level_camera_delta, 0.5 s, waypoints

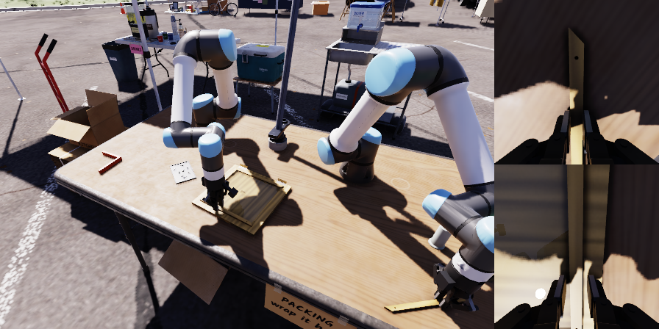R -133 730 721, 0 100 0, -56 0 -83, 24. L 527 744 354, 0 100 0, 11 0 -99, 13. Camera 773, -2 60 80, 100 3 0

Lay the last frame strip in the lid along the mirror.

R489461517504497506488 L488458509500507500495
